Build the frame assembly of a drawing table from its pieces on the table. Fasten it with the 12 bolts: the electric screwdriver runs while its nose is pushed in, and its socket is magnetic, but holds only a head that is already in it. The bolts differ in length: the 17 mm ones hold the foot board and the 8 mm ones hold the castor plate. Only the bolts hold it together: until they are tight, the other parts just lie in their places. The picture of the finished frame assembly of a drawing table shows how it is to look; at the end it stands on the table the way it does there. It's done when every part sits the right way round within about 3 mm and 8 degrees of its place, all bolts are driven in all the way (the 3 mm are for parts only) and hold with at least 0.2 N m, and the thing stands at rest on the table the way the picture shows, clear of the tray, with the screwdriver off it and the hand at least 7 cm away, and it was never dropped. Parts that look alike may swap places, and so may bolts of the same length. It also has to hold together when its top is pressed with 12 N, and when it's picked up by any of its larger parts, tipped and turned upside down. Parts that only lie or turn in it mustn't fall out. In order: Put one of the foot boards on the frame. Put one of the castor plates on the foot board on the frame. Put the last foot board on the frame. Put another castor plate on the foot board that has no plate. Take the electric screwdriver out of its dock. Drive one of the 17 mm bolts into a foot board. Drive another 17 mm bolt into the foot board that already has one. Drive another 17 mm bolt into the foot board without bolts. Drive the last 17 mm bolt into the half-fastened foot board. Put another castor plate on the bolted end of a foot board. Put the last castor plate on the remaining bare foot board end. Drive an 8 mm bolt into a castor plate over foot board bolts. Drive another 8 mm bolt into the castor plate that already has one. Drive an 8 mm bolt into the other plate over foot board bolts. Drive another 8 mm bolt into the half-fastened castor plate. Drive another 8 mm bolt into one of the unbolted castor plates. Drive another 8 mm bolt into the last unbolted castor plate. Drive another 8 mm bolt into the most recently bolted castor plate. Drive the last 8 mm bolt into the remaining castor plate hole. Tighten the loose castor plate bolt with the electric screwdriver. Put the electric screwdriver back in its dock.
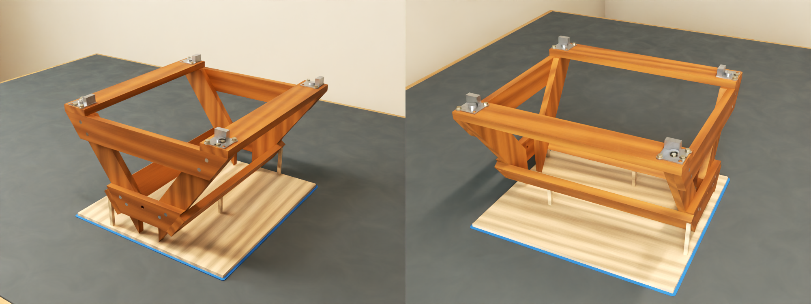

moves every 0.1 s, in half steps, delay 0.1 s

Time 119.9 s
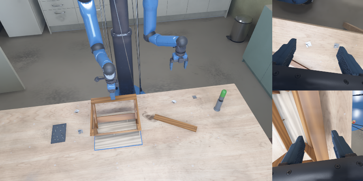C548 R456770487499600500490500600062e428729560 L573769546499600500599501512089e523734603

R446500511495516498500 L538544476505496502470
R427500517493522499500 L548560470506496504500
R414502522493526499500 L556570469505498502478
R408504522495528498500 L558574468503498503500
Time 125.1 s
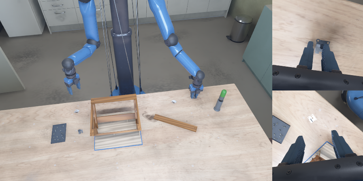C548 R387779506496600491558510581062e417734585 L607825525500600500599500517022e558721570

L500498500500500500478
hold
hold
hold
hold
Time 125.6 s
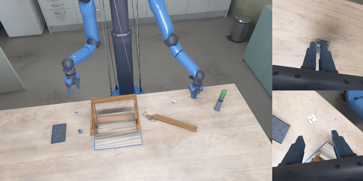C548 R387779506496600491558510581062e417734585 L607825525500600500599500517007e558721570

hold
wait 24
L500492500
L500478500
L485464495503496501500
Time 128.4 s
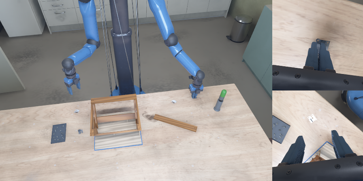C548 R387779506496600491558510581062e417734585 L607823525500600500599500517007e557723571

L462454487506488504500
L437452478509478505500
L416454469510472504500
L407458467510468504500
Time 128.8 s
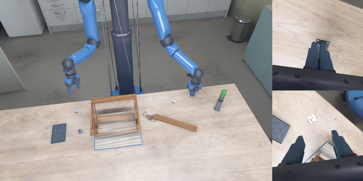C548 R387779506496600491558510581062e417734585 L597814521497600504596501529007e547727574

L406458465510464504500
L405458467512464502500
L406456469511464500500
L406456469510462498500
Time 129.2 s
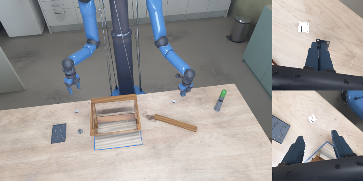C548 R387779506496600491558510581062e417734585 L574803513494599512583498555007e539729575

L406456469507462495500
L406456469507464495500
L407454468504462494500
L409452466501462493500
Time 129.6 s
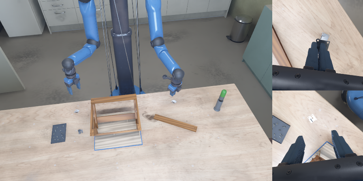C548 R387779506496600491558510581062e417734585 L553793506495599514564492576007e533729574

L407454468501464493500
L407456467500464494500
L407456467498462494500
L406456469497462493500
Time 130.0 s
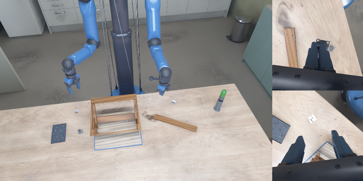C548 R387779506496600491558510581062e417734585 L535784500497599513543489590007e527729571

L404456470495464493500
L404458470493464494500
L404462472491464495500
L404462470490464497500
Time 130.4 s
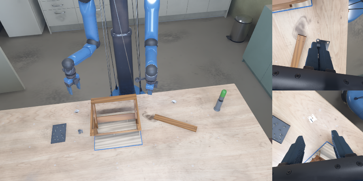C548 R387779506496600491558510581062e417734585 L514775494500600509516491598007e521727567

L406464469488464498500
L423482475489472500500
L446508485492480501500
L471524492496488500500
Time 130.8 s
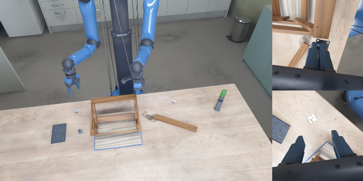C548 R387779506496600491558510581062e417734585 L494771488500600500491500600007e515725563

L490528497
L498520501
L500508500
hold
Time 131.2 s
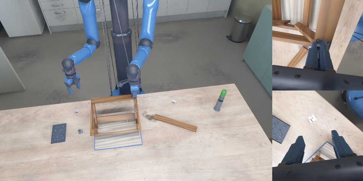C548 R387779506496600491558510581062e417734585 L493775487501600500489500599007e514725564

hold
hold
hold
hold
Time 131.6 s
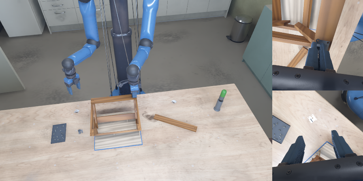C548 R387779506496600491558510581062e417734585 L493775487501600500489500599007e514725564

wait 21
L501500502
L501502502
L501506502
hold
L500502500
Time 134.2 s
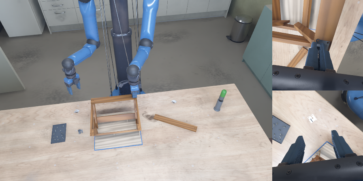C548 R387779506496600491558510581062e417734585 L493776488501600500489500599007e514725564

L500502500
L500504500
hold
L500502500
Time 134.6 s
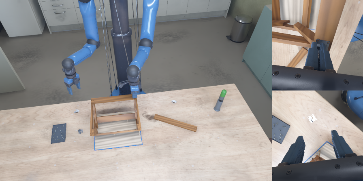C548 R387779506496600491558510581062e417734585 L493777487501600500489500599007e514725564

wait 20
L500502500500500500514
L500502500500500500513
hold
hold
hold
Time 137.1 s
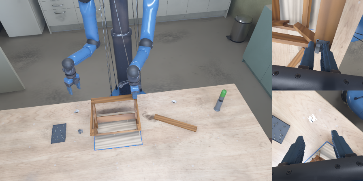C548 R387779506496600491558510581062e417734585 L493777487500600500489500599020e514725564

hold
L500494500
L501486502
L499472503
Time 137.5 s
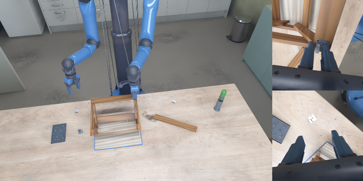C548 R387779506496600491558510581062e417734585 L493776488501600500489500599020e514725564

L498458501
L500456500
L500466500
L500480500
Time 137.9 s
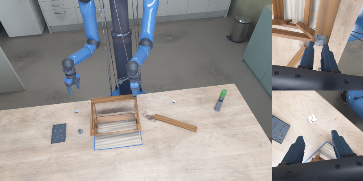C548 R387779506496600491558510581062e417734585 L493767488500600500489501599020e514725563

hold
hold
hold
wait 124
L505500502500500500505
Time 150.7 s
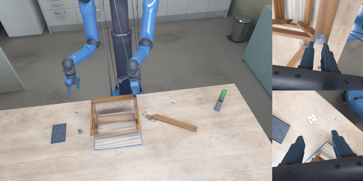C548 R387779506496600491558510581062e417734585 L493766488501600500489500599020e514724563

L515504505500502500500
L531512507502504499506
L553520513506506498500
L575526519506510498513
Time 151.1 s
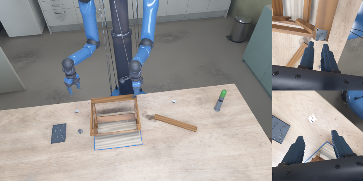C548 R387779506496600491558510581062e417734585 L500769489501600502492498600026e517726565

L588530525508512499500
L594534529508512499506
L596536530508512499500
L594538529507512501507
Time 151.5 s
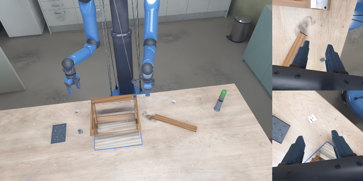C548 R387779506496600491558510581062e417734585 L523777496502600508502492600045e523728570

L594540529508512503500
L592542530507512501506
L589542529505512502500
L589544529504512505506
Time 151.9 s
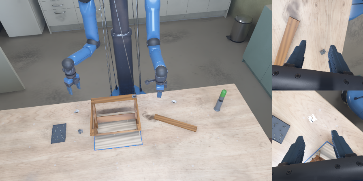C548 R387779506496600491558510581062e417734585 L543787502500599513512487598058e529729573

L589544529502512506500
L587544529500512504506
L587544528498512505500
L587546528495512504500
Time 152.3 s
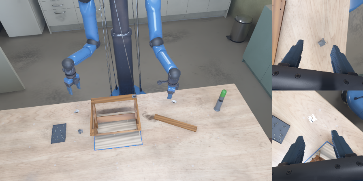C548 R387779506496600491558510581062e417734585 L560796508496599513520488597064e535729574

L587548528494514502500
L587548529492514501500
L588546527488512498500
L585542524488512496500
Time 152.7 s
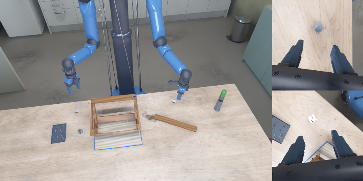C548 R387779506496600491558510581062e417734585 L580807514495600508530494595064e541728575

L579536520489512494500
L566528519491510493500
L546516512493506494500
L526506505494504496500
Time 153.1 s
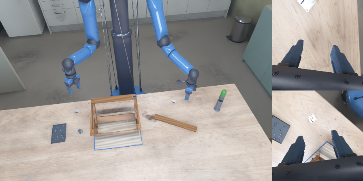C548 R387779506496600491558510581062e417734585 L594813518499600501537499593064e546727575

L510502503
hold
hold
hold
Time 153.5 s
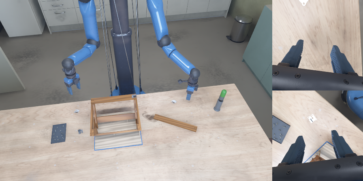C548 R387779506496600491558510581062e417734585 L595814518500600500538500593064e547727575

hold
hold
B504497500
B510492500
B516487500
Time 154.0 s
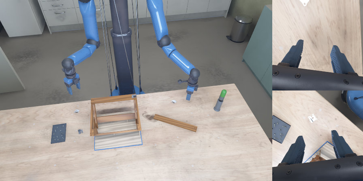C548 R386778504496599490558510581062e416734583 L594814516499600499538501593064e545727573

B521483500
B526479500
L499500496 B529476500
B532474500
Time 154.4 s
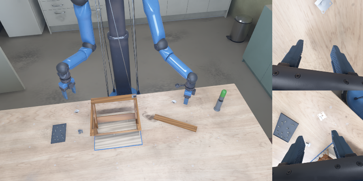C548 R378779491496600491558510581062e408734571 L586814504500600500538500593064e538727561

B535472501
B536471501
B535471500
B535472500
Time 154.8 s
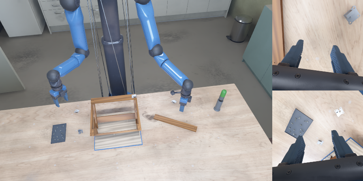C548 R368779474496600491558510581062e398734554 L576814487500600500538500593064e527727544

B533474500
B530476500
B526479500
R501496504500500500500 B522482500
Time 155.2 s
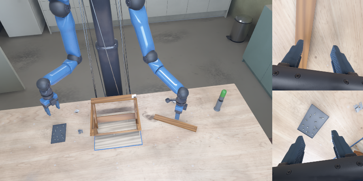C548 R359779459496600491558509581062e389734539 L567814472500600500538500593064e519727529

B516487500
R501498504 B510491500
B505496500
hold
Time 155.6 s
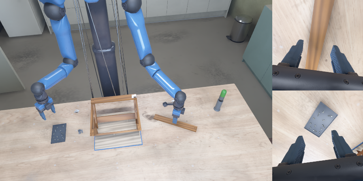C548 R355779453497600491558509581062e385734533 L563814466500600500538500593064e515727524

hold
hold
hold
hold
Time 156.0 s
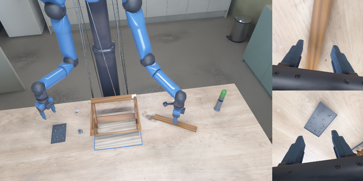C548 R356779454496600491558509581062e385734533 L564814467500600500538501593064e515727524

hold
hold
hold
hold
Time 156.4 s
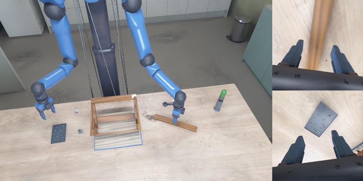C548 R355779454496600491558509581062e385734533 L564814467500600500538500593064e515727524

hold
hold
hold
hold
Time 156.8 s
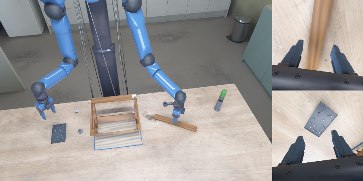C548 R355779454496600491558509581062e385734533 L564814467500600500538500593064e515727524

hold
hold
hold
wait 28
L497502499
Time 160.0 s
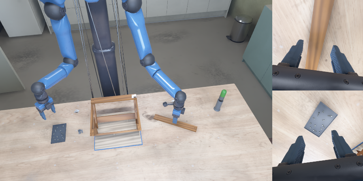C548 R355779454496600491558509581062e385734533 L564814467500600500538500593064e515727524

L496506495
L498516494
L499528498
L500528500
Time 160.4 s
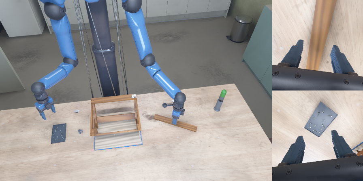C548 R355779454496600491558509581062e385734533 L563818466500600500538500593064e516726522

L502518499
L501508502
L499502503
hold
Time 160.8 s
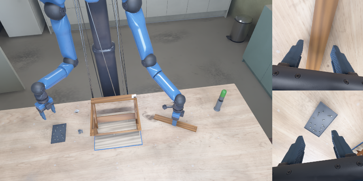C548 R355779454496600491558509581062e385734533 L563820466500600500538500593064e517726521

hold
hold
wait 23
L500502500
L500510500
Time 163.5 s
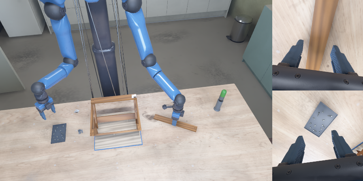C548 R355779454496600491558509581062e385734533 L563820466500600500538500593064e517726521

L500516500
L502520499
L502520499
L500518500
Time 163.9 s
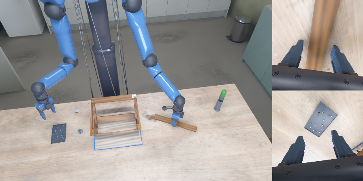C548 R355779454496600491558509581062e385734533 L563825466500600500538500593064e519724518

L500510500
L500504500
hold
hold
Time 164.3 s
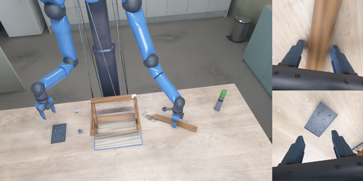C548 R355779454496600491558509581062e385734533 L563826466500600500538500593064e520723517

L500498500500500500460
L500498500500500500460
L500500500500500500460
L498500501500500500460
L500500500500500500460
